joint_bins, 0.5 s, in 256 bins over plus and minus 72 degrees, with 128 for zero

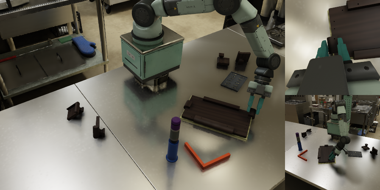R joints -29 66 6 79 -57 51 133, 542 166 68, 31 -49 -81, -85 -53 0, 27. Camera 972 -709 882, -63 42 -65, 56 83 0

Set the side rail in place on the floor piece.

128 134 123 122 126 129 130 1
